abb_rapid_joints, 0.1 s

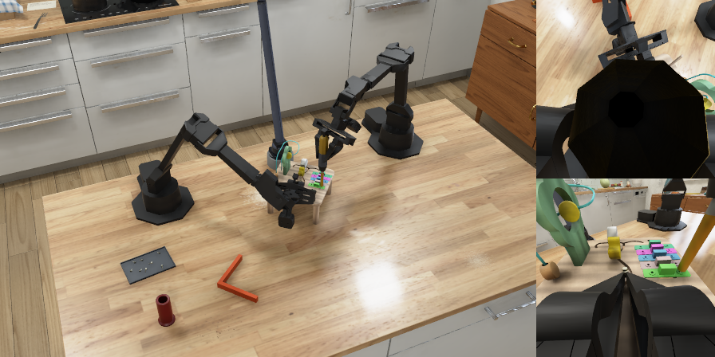R joints 41 32 91 67 83 56, 268 -41 108, -68 62 -39, 67 74 1, 2. L joints 60 11 80 6 61 -12, 301 19 228, 16 -46 -87, -94 -35 1, 28. Camera 1589 -671 1310, -73 28 -63, 37 93 -1
T_ROB_R: MoveAbsJ [41.1,31.8,91.3,67.1,82.9,56.2], vmax, fine, tool0;
T_ROB_R: g_MoveTo 1.7;
T_ROB_L: MoveAbsJ [59.6,10.9,80.2,6.4,60.7,-11.7], vmax, fine, tool0;
T_ROB_L: g_MoveTo 27.5;

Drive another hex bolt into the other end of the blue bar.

T_ROB_R: g_MoveTo 0.0;
T_ROB_L: MoveAbsJ [59.6,10.9,80.0,6.4,60.8,-11.7], vmax, fine, tool0;
T_ROB_L: g_MoveTo 22.6;
